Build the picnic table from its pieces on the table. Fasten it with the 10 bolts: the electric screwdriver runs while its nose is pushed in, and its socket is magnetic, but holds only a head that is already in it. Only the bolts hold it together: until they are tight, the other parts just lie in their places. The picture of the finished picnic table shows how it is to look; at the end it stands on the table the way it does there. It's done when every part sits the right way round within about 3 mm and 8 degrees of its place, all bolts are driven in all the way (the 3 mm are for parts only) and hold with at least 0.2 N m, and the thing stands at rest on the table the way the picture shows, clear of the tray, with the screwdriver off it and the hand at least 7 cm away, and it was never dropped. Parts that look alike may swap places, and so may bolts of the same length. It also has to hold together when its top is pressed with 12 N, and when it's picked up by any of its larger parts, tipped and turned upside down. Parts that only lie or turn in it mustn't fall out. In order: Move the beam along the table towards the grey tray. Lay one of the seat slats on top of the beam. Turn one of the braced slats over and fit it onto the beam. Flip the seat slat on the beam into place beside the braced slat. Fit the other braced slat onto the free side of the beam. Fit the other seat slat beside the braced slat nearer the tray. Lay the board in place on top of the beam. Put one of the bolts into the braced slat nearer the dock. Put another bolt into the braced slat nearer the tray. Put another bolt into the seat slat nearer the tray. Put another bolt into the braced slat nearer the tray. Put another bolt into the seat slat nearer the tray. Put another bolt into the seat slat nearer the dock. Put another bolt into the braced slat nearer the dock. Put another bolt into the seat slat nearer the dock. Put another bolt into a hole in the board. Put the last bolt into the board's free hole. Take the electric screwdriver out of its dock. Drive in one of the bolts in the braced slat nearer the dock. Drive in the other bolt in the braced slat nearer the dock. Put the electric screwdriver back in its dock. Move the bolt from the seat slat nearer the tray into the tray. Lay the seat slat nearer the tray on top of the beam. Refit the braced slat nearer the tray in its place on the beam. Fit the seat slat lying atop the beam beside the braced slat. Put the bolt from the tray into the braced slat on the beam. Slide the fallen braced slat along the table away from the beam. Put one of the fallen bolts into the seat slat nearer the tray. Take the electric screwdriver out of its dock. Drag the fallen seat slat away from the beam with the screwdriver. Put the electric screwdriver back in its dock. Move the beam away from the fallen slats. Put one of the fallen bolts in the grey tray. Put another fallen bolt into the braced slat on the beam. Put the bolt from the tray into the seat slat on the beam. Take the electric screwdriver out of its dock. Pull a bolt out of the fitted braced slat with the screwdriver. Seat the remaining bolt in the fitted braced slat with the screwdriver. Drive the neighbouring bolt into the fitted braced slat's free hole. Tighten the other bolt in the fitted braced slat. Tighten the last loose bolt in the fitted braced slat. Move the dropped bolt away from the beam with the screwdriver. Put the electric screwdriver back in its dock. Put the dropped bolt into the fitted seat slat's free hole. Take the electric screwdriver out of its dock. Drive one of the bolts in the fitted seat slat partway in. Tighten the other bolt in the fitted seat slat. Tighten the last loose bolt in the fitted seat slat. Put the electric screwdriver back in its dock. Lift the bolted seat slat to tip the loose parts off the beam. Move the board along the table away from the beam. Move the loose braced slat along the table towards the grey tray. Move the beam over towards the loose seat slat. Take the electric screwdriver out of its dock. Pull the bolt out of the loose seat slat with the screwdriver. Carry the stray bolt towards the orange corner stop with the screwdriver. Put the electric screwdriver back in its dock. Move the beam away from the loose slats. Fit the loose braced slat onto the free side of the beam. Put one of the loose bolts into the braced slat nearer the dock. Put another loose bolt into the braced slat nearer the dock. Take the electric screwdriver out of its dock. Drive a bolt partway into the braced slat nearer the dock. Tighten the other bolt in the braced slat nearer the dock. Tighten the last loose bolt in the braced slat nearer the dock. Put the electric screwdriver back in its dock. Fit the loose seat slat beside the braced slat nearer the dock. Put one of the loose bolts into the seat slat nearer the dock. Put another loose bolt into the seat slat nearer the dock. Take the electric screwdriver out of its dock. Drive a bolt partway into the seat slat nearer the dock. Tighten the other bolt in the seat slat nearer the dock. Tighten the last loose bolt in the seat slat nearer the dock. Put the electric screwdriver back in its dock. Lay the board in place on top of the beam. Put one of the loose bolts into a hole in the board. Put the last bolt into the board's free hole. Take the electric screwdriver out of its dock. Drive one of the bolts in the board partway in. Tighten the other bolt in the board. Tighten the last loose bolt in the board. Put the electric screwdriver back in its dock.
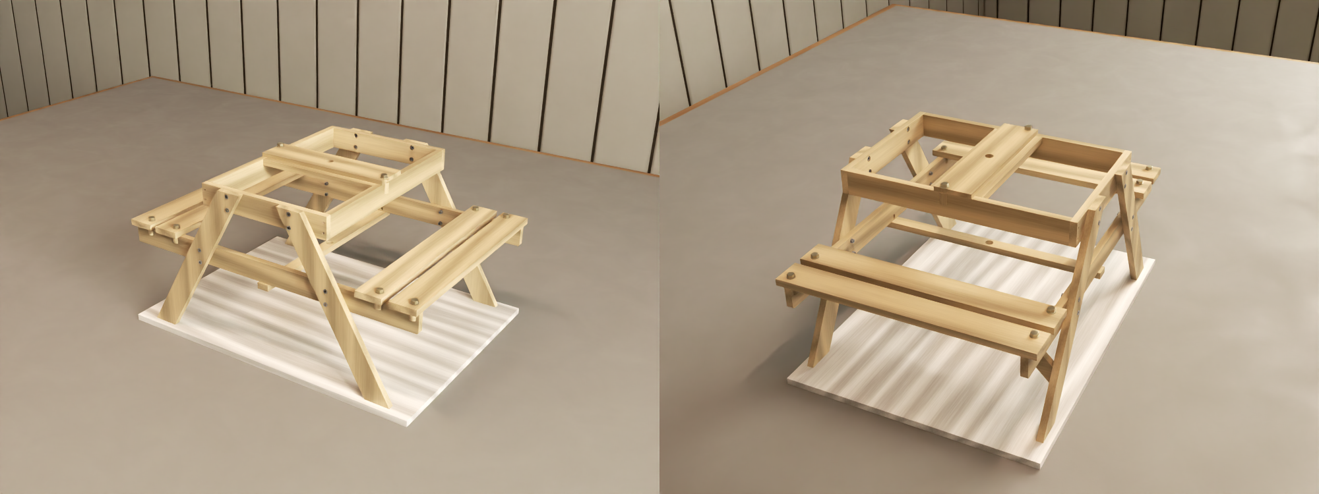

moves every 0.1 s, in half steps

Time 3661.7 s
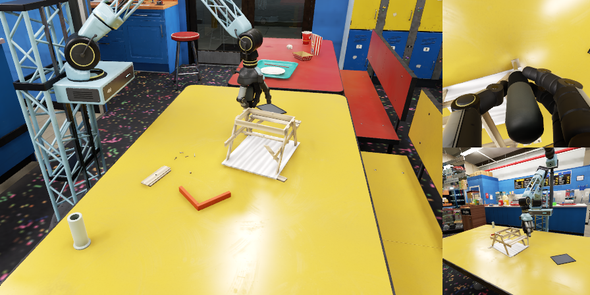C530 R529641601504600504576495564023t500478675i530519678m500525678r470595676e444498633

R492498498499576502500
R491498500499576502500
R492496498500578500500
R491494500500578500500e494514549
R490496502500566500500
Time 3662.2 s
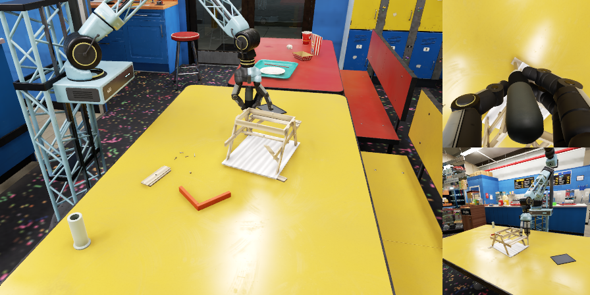C530 R527641601505600500600495497023t500478675i530519678m500525678r470595676e444501645

R497498501500512500500
R504494497500454500500
R509494496500426500500e503484456
R509494500500420500500
R508496502500420500500
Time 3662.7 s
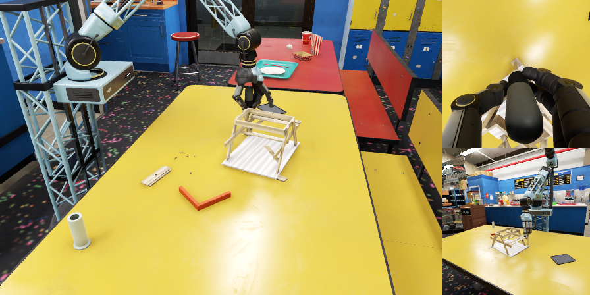C530 R528641601504600502590496543023t500478675i530519678m500525678r470595676e444500640

R509494500503422499500e502490458
R507494504503422499500
R504496505500422500500
R504496505500422500500
R506496506502422501500
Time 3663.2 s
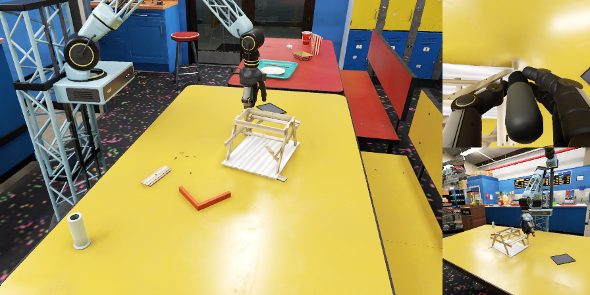C530 R530641602501600505537495593023t500478675i530519677m500525678r470595676e445497629

R505496507502422501500e504494468
R502496508501422498500
R502494510501424498500
R501494507500424500500e501496473
R500496509500422500500
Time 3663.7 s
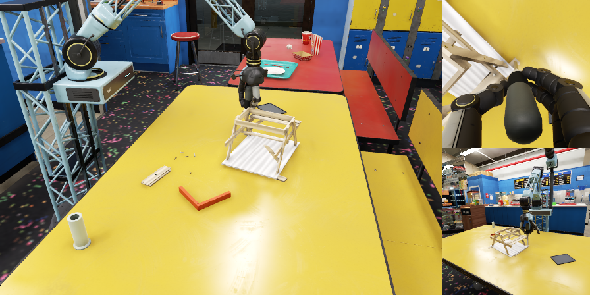C530 R531641604498600504465495593023t500478675i530519677m500525678r470595676e446496620

R498498508502432501500
R497496501502488501500
R500494496500548500500e498502521
R501496494500574500500i500479490
R499496493500580500500
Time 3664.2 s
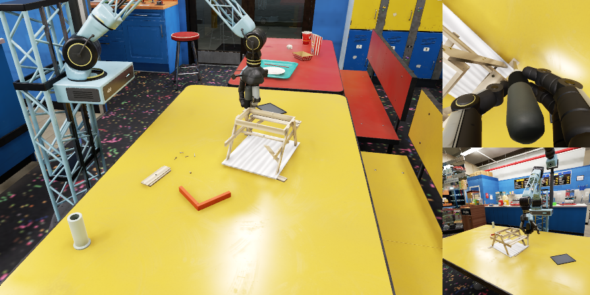C530 R531641604498600505482495598023t500478675i530519677m500525678r470595676e446497620

R498496487500580500500e498502533
R496496491500578500500
R497496494500578500500
R495496493500578500500
R492496494500578500500e496506541
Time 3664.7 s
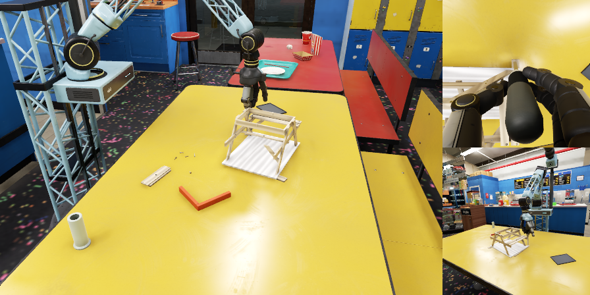C530 R530641602503600505554495584023t500479675i530519677m500525678r470595676e445497629

R493496496499578502500
R492496498499576502500
R491496495500576500500
R490498497500578500500e495512543
R492498498500578500500
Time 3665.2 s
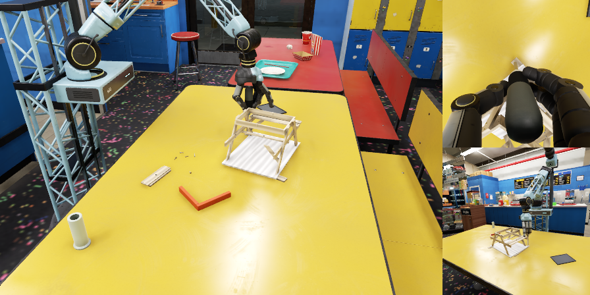C530 R528641601505600502597495526023t500478675i530519677m500525678r470595676e444500640

R491496500500578500500
R491496500500568500500e495516543
R496496500500516500500
R504496500500462500500
R507494495502438501500
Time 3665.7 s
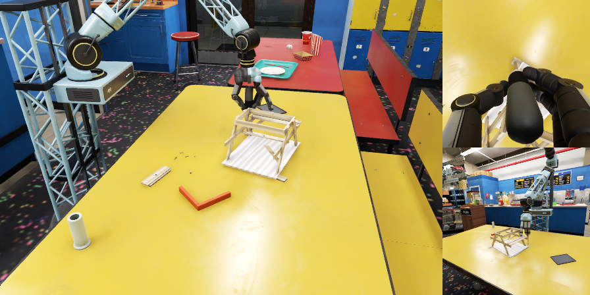C530 R527641601505600501599495510023t500478675i530519677m500525678r470595676e443501645

R505496498502432501500e505488462
R505496503500432500500
R505496503500434500500
R506494501501434498500
R508494502503434499500
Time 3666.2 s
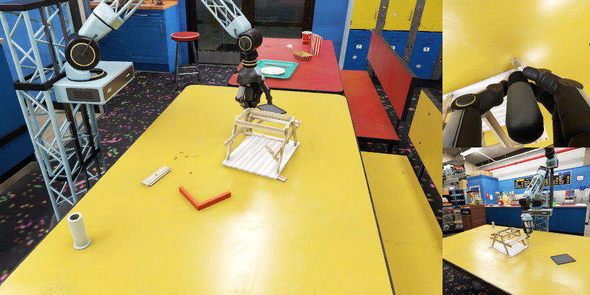C530 R529641601504600503574495567023t500479675i530519677m500525678r470595676e444498635

R505494503502434501500e505494469
R504496505500440500500
R502496505500462500500
hold
R500496500
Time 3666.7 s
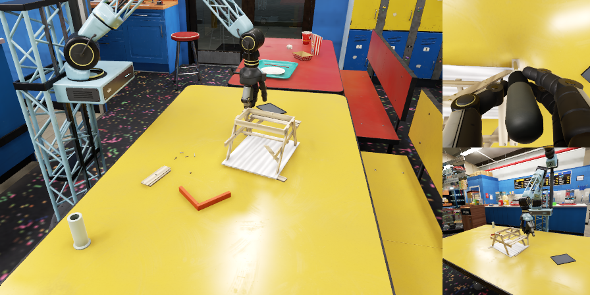C530 R530641602501600504546495589023t500479675i530519677m500525678r470595676e445497630

hold
hold
hold
hold
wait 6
R500496500500488500500
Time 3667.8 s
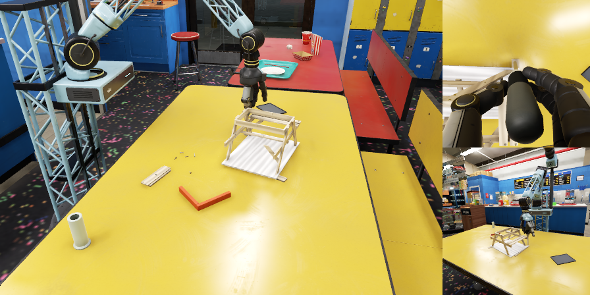C530 R530641602502600504546495589023t500479675i530519677m500525678r470595676e445497630

R503494504500460500500
R503494506502436501500
R502496505502426501500e501496469
R501496507501426498500
R502496510500426500500
